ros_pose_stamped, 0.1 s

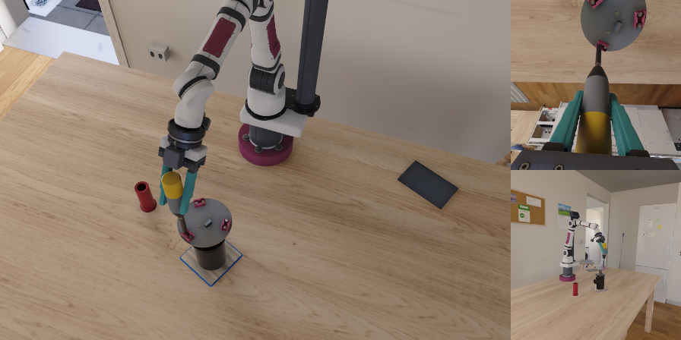R 463 -34 345, 49 -6 -87, 11 99 0, 37. Camera 844 283 1118, -54 -20 -82, -34 94 -1
pose: {position: {x: 0.4630, y: -0.0345, z: 0.3452}, orientation: {x: 0.054, y: 0.965, z: -0.017, w: 0.257}}
gripper: {position: 0.0369}

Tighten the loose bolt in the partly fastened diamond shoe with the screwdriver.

pose: {position: {x: 0.4620, y: -0.0349, z: 0.3446}, orientation: {x: 0.054, y: 0.965, z: -0.017, w: 0.257}}
gripper: {position: 0.0272}
